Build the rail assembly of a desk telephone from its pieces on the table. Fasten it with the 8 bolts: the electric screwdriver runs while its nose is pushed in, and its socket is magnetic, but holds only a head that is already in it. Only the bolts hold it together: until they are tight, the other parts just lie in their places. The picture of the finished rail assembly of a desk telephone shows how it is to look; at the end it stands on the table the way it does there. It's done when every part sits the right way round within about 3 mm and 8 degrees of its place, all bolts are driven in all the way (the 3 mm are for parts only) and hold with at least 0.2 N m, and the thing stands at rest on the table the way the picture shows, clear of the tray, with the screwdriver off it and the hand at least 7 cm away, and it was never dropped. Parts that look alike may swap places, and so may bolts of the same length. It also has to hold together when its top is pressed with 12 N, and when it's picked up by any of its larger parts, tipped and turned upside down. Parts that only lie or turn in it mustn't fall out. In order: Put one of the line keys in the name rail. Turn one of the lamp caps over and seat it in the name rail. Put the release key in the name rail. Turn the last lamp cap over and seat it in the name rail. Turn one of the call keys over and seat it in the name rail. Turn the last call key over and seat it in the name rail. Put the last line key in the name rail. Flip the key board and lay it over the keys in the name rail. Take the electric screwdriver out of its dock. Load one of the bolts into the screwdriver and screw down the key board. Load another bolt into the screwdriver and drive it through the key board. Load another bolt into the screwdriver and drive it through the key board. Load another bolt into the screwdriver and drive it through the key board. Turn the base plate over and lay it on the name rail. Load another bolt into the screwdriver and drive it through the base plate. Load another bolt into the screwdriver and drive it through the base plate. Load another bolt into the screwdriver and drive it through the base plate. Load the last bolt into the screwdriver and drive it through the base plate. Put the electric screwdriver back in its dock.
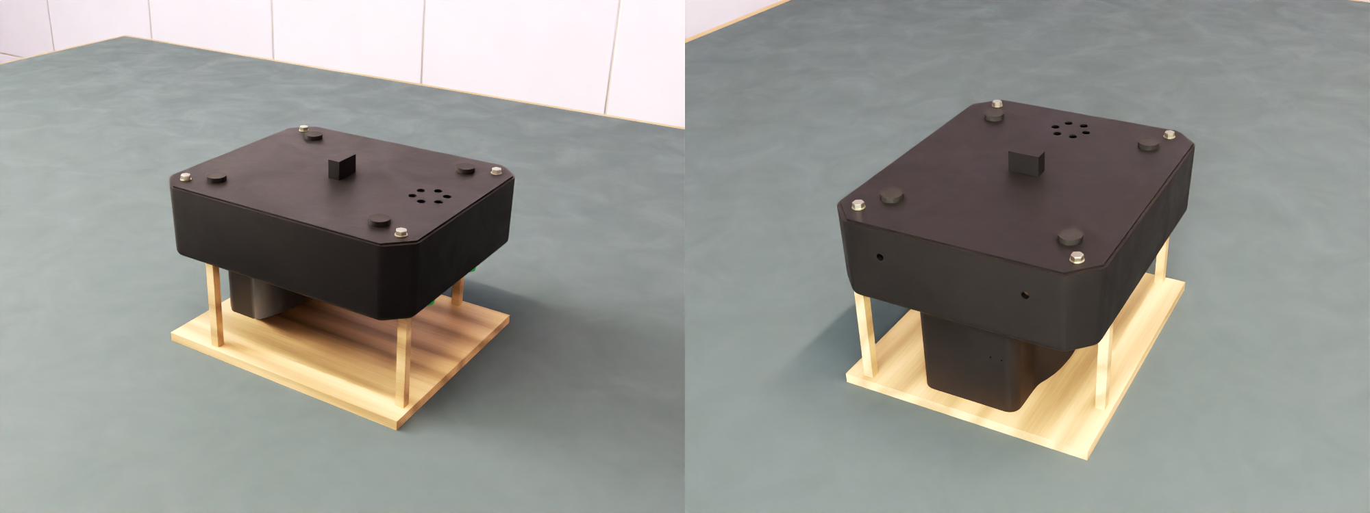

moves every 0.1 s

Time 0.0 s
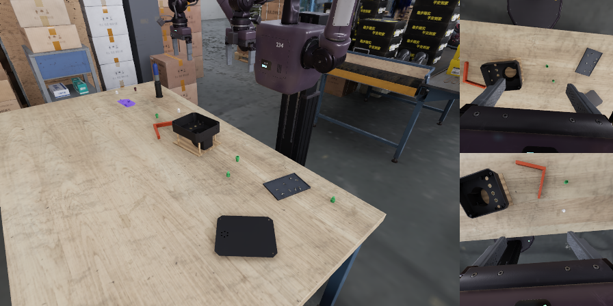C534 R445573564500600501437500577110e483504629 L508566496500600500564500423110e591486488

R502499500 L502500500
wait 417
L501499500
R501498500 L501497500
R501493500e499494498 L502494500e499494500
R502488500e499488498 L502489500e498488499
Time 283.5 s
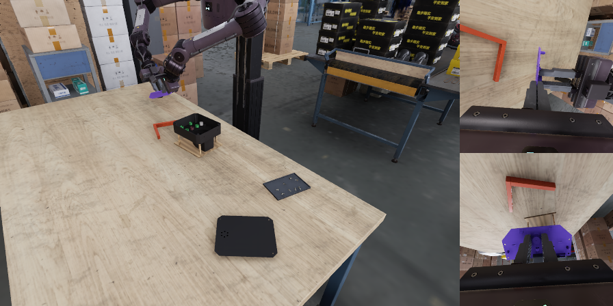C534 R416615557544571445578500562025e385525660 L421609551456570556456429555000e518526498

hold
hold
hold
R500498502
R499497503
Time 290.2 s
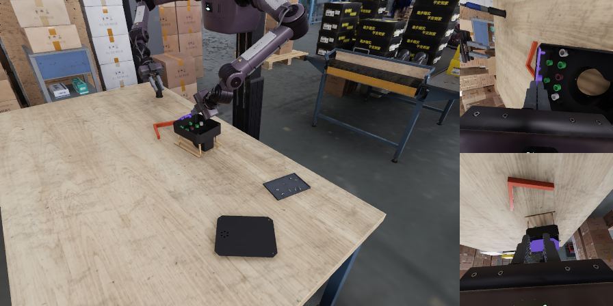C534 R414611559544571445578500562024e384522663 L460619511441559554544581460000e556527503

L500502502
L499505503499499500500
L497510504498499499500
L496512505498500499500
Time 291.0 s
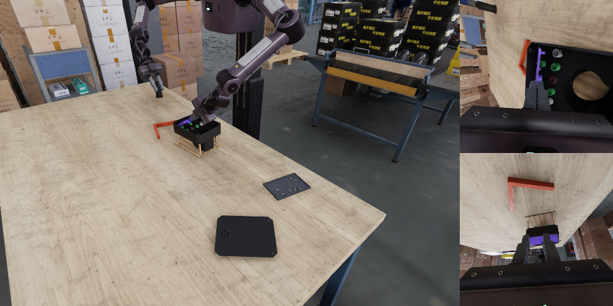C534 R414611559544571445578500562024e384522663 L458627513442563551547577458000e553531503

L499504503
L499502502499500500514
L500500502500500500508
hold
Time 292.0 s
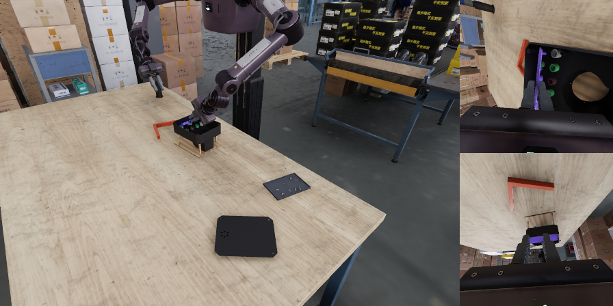C534 R414611559544571445578500562024e384522663 L458628513442564551547577457007e552532503

L501501501499500499500
L501502500498500498511
L501501500498500498500
L501501501499500498506
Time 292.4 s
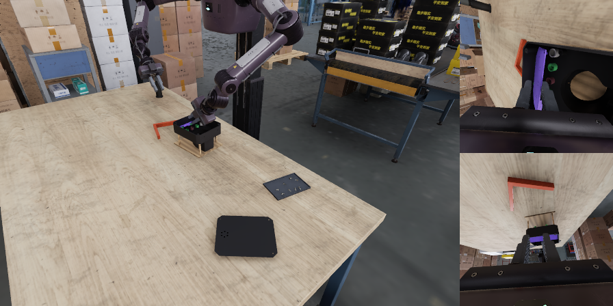C534 R414611559544571445578500562024e384522663 L458629513444566550549575456018e551532503

L501501501499500498500
L501502501498500499505
L501502501498500499500
L501502502499500499506
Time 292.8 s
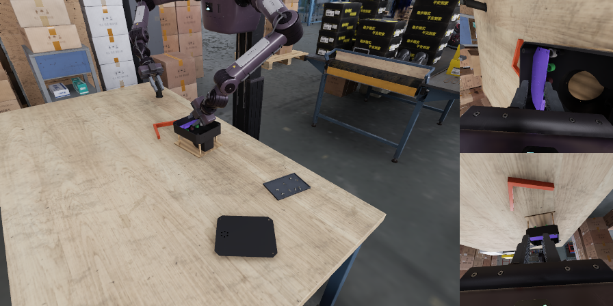C534 R414611559544571445578500562024e384522663 L458630512445568548551573454029e551532503

L500502502499500499500
L500502502499500498506
L499502502498500498500
L499502502498500499505
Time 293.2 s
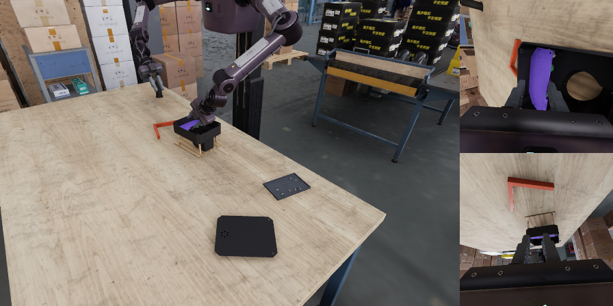C534 R414611559544571445578500562024e384522663 L458631513447571547552571453041e550533503

L499502502499500499500e494499498
L500502502499500499506
L499502502498500499500
L499502502499500498504
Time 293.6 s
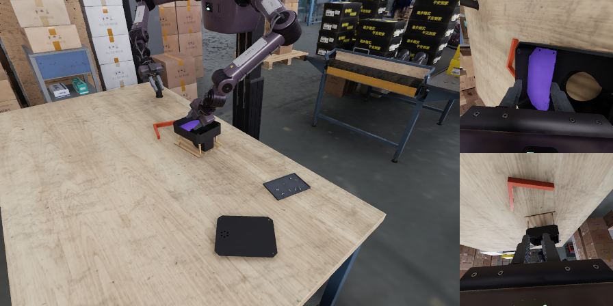C534 R414611559544571445578500562024e384522663 L457632513448572545554569451052e549532502

L499501502499500498500
L499500502499500499504
L499500503499500499500
L499500502
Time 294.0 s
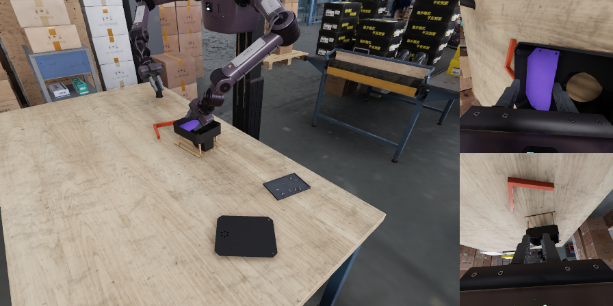C534 R414611559544571445578500562024e384522663 L457633514450574545555567451060e548533502

L501500501
L502500499
L503499499
L502498499
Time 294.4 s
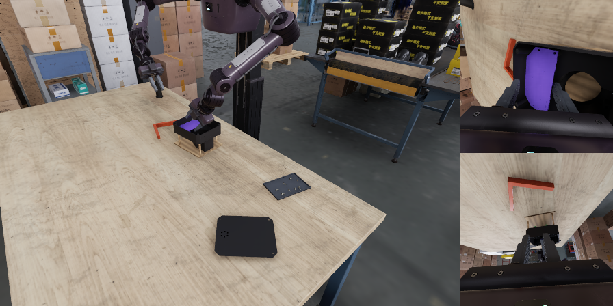C534 R414611559544571445578500562024e384522663 L457633513450574544555567450060e548533502

hold
hold
L501499501
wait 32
L501499501
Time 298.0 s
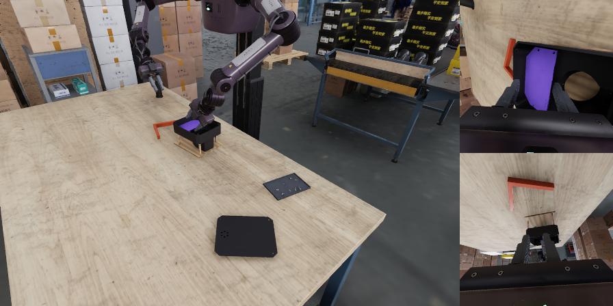C534 R414611559544571445578500562024e384522663 L458633513450574545555567450060e549532502

L502497500499500500500
L503493499
L504488498499500499500
L504483498
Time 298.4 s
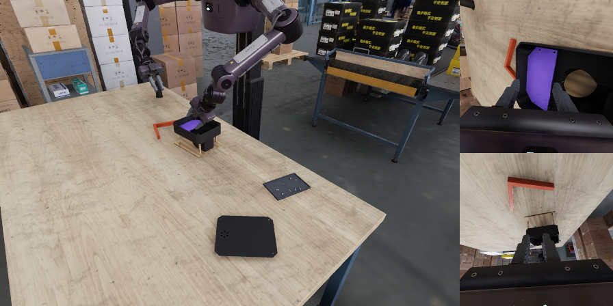C534 R414611559544571445578500562024e384522663 L459629512451575544556566450060e550530502

L504479497499500499500
L503480499499500499500
L502484500499500499500
L502489500
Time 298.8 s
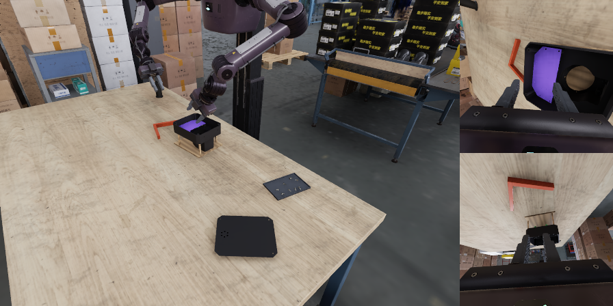C534 R414611559544571445578500562024e384522663 L460622511452577542557564449060e554526502

L500494501
L500497501
hold
hold
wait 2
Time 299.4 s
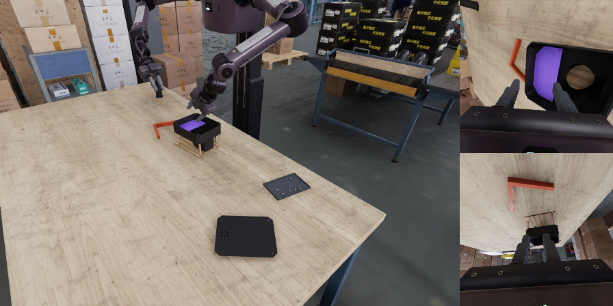C534 R414611559544571445578500562024e384522663 L460621511452577543557564449060e554525502

R500497501 L500497502
R500490501e500492499 L500491502e497492499
R500482502e500483498 L501482501e496483499
R501477502e500477498 L501476501e496477499
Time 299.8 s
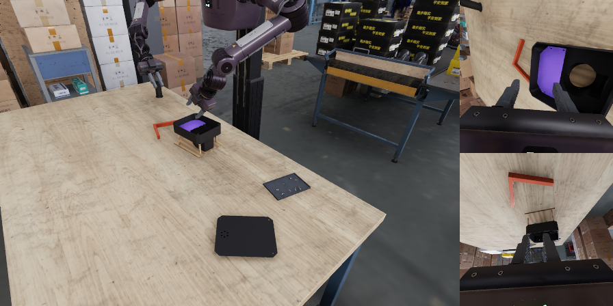C534 R414606559544571445578500562024e384518663 L460615511452577543557564449060e555521502

R501476502e500476497 L501475502e496476499
R500476501e500477497 L500476501e496478500
R500481501 L500481501e496484500
R500489501 L500490501
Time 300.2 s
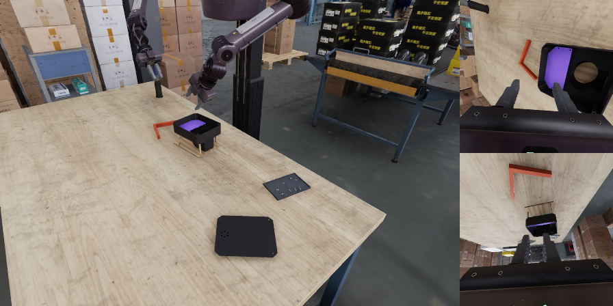C534 R414596559544571445578500562024e384507663 L460606511452577543557564449060e554511502

hold
hold
hold
L501498502
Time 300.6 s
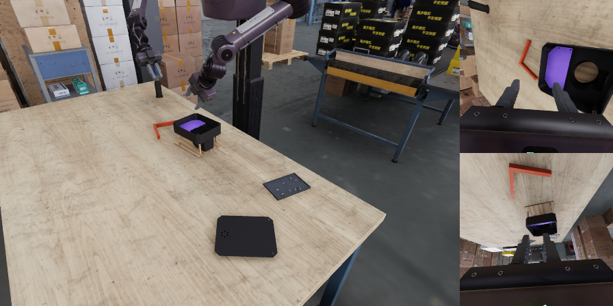C534 R414596559544571445578500562024e384507663 L460606511452576543557564449060e554511502

hold
hold
hold
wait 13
B500501500
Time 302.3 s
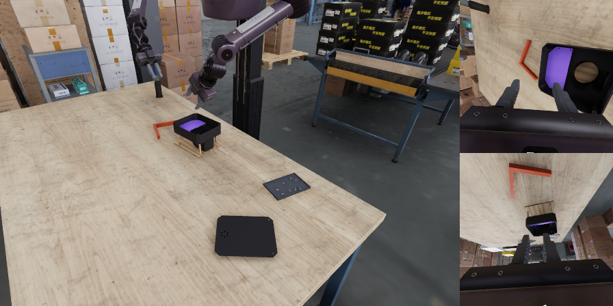C534 R414596559544571445578500562024e384507663 L460606511452577543557564449060e555510502

B500506500
B500514500
B500523500
B500531500
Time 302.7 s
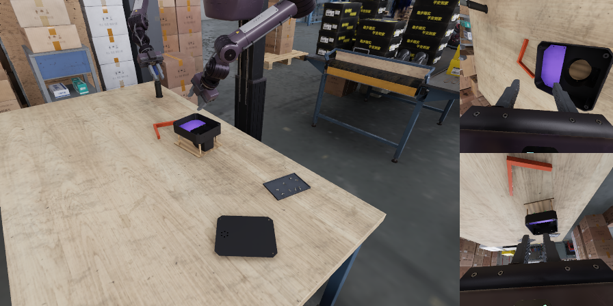C534 R418596554544570445578500562024e388507658 L464606506452577542557564449060e558510497

B500538501
B500544501
B500549500
B500553500
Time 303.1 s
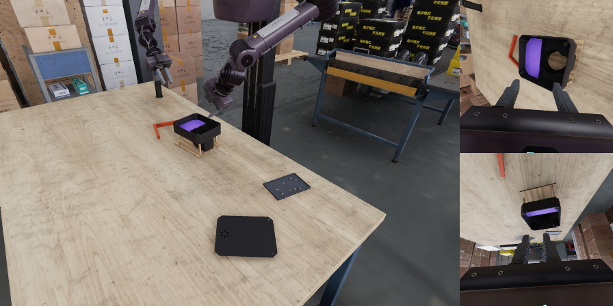C534 R432596537544571445578500563024e400507643 L478606489452577542557564449060e570510483

B500555500
B500557501
B500558501
B500557500
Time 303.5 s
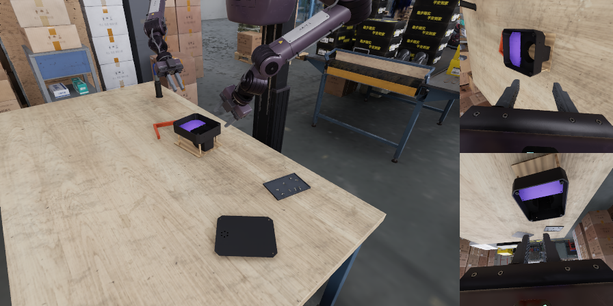C534 R448596517544571445578500563024e416507623 L494606469452576542557564449060e587510463

B500555500
B500553501
B500548501
B500542500
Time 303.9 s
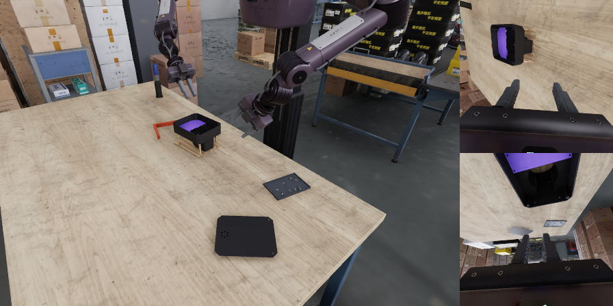C534 R463596499544571445578500563024e430507605 L509606451451576542557565449060e602510445

B500536500
B500529500
B500521500
B500513500
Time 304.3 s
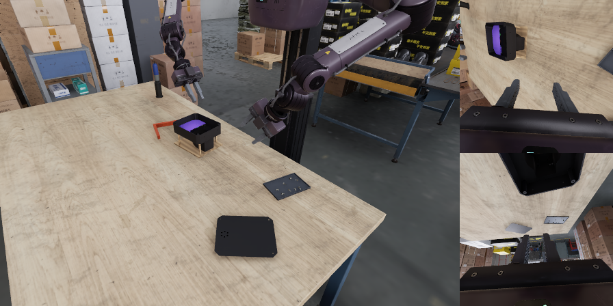C534 R470596490544571445578500563024e439507595 L516606442451576543557565449060e610510434

hold
hold
hold
hold
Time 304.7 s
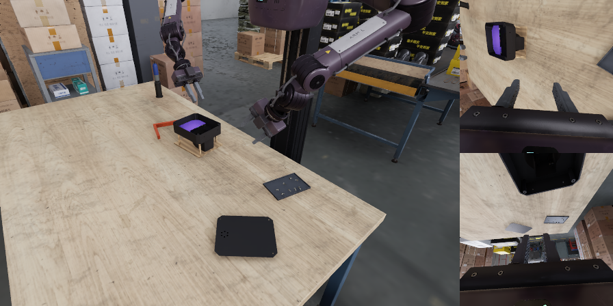C534 R470596490545571445578500563024e440507594 L516606442452577542557564449060e611510433

hold
hold
hold
hold
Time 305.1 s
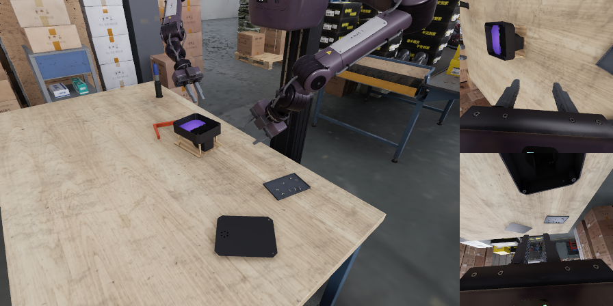C534 R470596490545571445578500563024e440507593 L516606442451576542557564449060e611510433

hold
hold
hold
hold
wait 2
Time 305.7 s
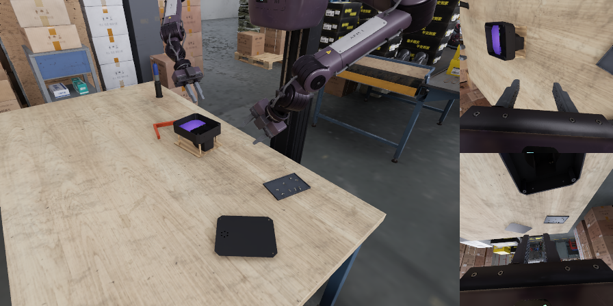C534 R470596490545571445578500563024e440507593 L516606442452576542557564449060e611510433

hold
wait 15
R499499504500500500526
R497499508501501500500
R493499516503502500500
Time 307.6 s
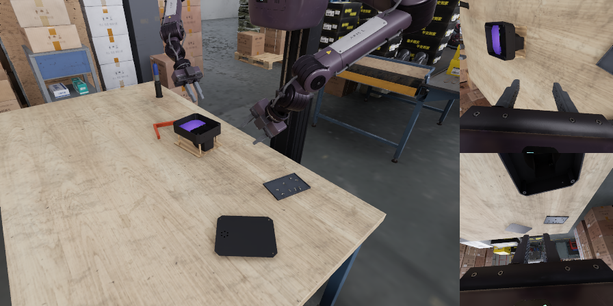C534 R470596491544571445578499562024e440506595 L516606442451576542557564449060e611510433

R488499527505503500500
R482499538506505499500
R479499546507506499500
R478498548508506500500
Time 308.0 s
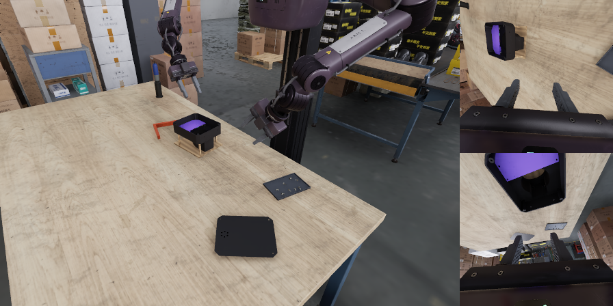C534 R462596506541576449583493556050e441502606 L516606442451576542557564449060e611510433

R478498546508506500500
R478498545508506500500
R477498546509506500500
R476498548509507500500
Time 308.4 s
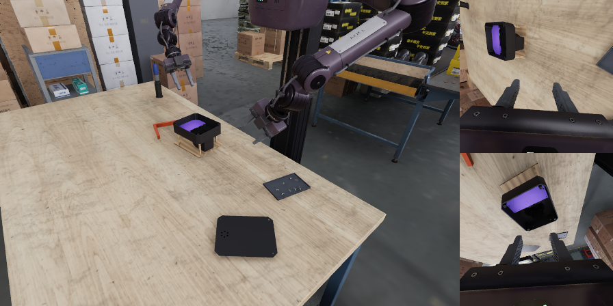C534 R451595527536582455588487546050e445498620 L516606442452577542557564449060e611510433

R476498548508507500500
R476498549508507500500
R475498550508507501500
R475498550508508501500
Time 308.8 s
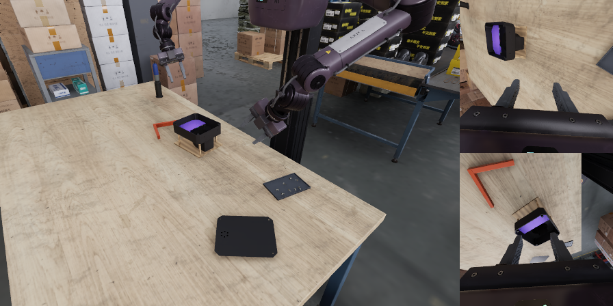C534 R440594548531587462592483534050e452495632 L516606442452577542557564449060e611510433

R476498550508508501500
R476498549508507501500
R477498548508508501500
R477499547508508501500
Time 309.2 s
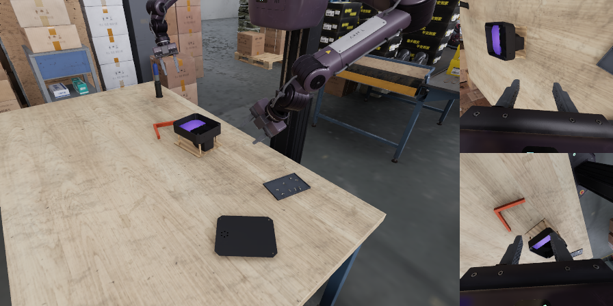C534 R429593570525592469596481520050e458494640 L516606442452577542557564449060e611511433

R478500545507507502500
R478499545507507502500
R477498547507508502500
R477499548507508502500
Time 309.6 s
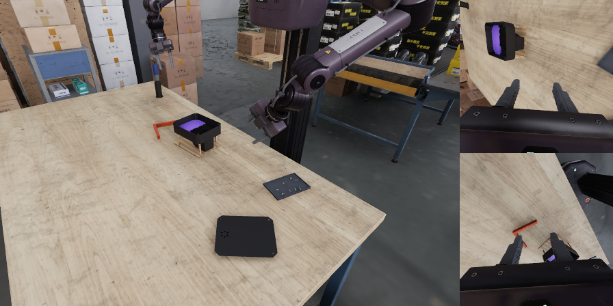C534 R418593591519595476598482507050e462494643 L516606442452577542557564449060e611511433

R476499548507508502500
R476499547507509503500
R476499547507509503500
R477498548507508503500
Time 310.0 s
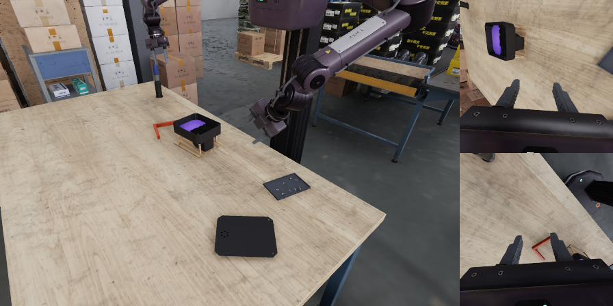C534 R407593612513598484599485492050e462494644 L516606442452577542557564449060e611511433

R477498548507508503500
R476498548506509504500
R477498549506509504500
R478498548506508504500e487499487
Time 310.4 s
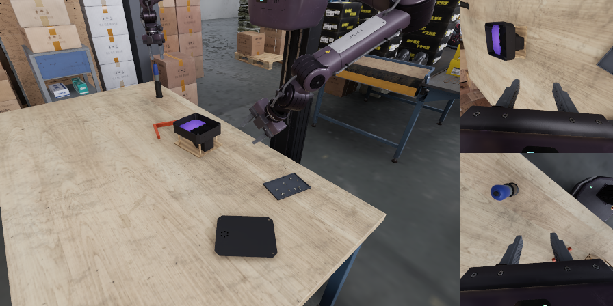C534 R396592634507599491597491477050e460494641 L516606442452577542557564449060e611511433

R479497544506508504500
R481499538505507503500
R485503532504505503500e484507481
R490505523503504502500
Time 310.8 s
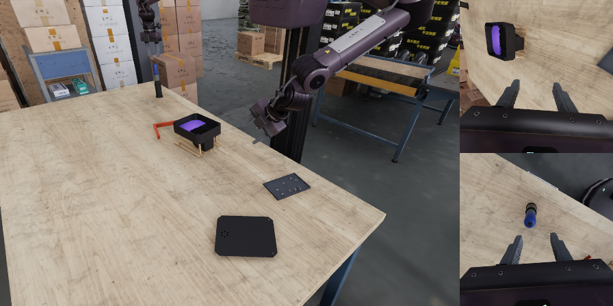C534 R387593651502600498594497467050e453496634 L516606442452577542557564449060e610510433

R495506513502502502500
R499508506
R502506502
R502503500
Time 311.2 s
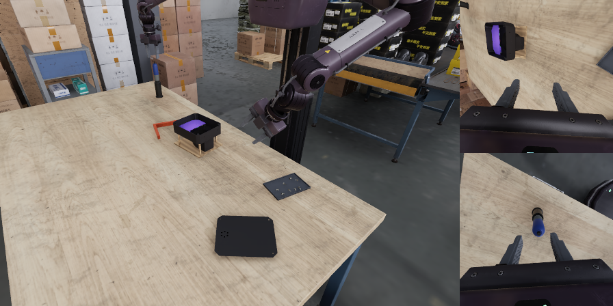C534 R385596655501600499594499465050e451498631 L516606442452577542557564449060e610510433

hold
hold
hold
R502499499500501500500
hold
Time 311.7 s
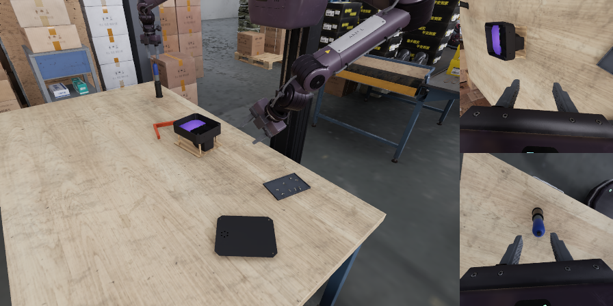C534 R385597655501600499594499465050e451499630 L516606442452577542557564449060e610510433

hold
R502498500
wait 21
R502501499
R503504498
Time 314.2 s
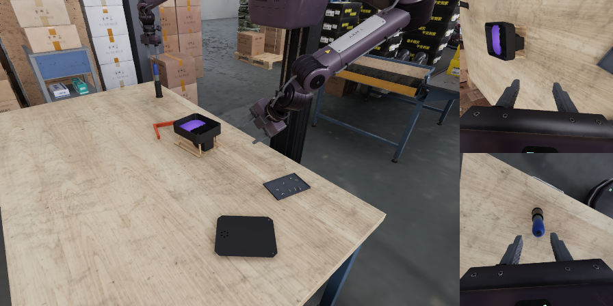C534 R385597655501600499593499464050e451499630 L516606442452577542557564449060e610510433

R503510497
R503518498
R502523498
R502524498
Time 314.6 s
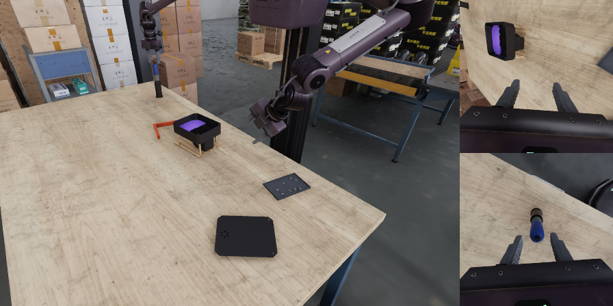C534 R386605654501600499593499465050e450503628 L516606442452577542557564449060e610510433

R502524498
R502523499
R502520499
R502517500
